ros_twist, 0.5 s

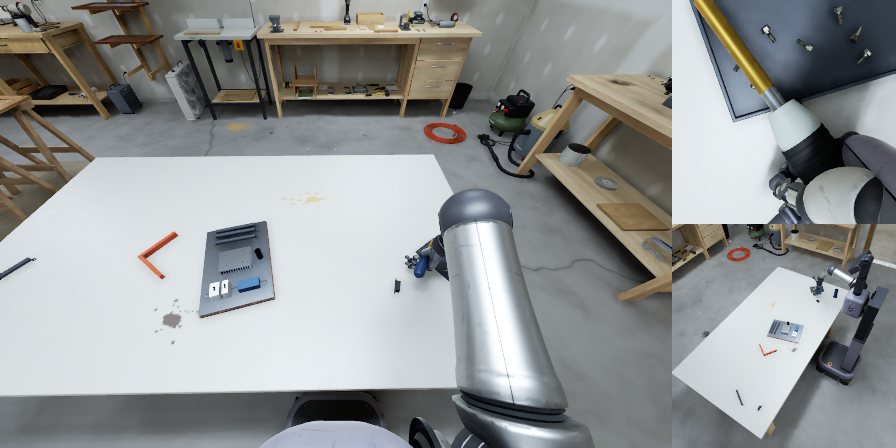R 528 -236 798, 35 78 -52, -40 -38 -84, 0, tips 14 56 98, 18 60 104, 4 32 101, -10 45 101. Base. Head 0 50. Camera 129 -2 1434, 65 0 -76, 0 -100 0

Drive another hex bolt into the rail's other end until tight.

twist: {linear: {x: 0.007, y: -0.004, z: 0.005}, angular: {x: 0.15, y: -0.12, z: -0.06}}
gripper: {position: 0.000}
thumb: {thumb_x: 0.000, thumb_y: 0.000, thumb_z: 0.000}
index: {index_x: 0.000, index_y: 0.000, index_z: 0.000}
middle: {middle_x: 0.000, middle_y: 0.000, middle_z: 0.000}
ring: {ring_x: 0.000, ring_y: 0.000, ring_z: 0.000}
cmd_vel: {linear: {x: 0.000, y: 0.000}, angular: {z: 0.000}}
head: {pan: 0.00, tilt: 0.00}
